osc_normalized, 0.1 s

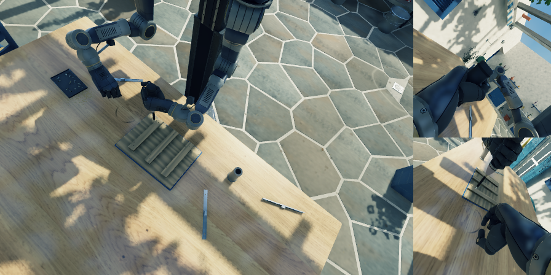R 403 -113 93, 0 0 -100, 11 99 0, 1, tips 17 35 106, 19 59 108, 7 44 74, -10 40 66, -21 39 59. L 333 23 231, -35 -94 7, -93 33 -14, 0, tips 36 -65 102, 20 -35 71, 5 -34 71, -9 -29 67, -21 -28 66. Base. Camera 665 458 907, -42 -15 -89, -63 76 17

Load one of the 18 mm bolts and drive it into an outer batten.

[0.000, 0.000, 0.000, 0.000, 0.000, 0.000, 0.98, 0.000, 0.000, 0.000, 0.000, 0.000, 0.000, 0.000, 0.000, 0.000, 0.000, 0.000, 0.000, 0.000, 0.000, 0.000, 0.001, -0.001, -0.018, -0.002, 0.008, -0.001, 1.00, 0.000, 0.000, 0.000, 0.000, 0.000, 0.000, 0.000, 0.000, 0.000, 0.000, 0.000, 0.000, 0.000, 0.000, 0.000, 0.000, 0.000, 0.000]
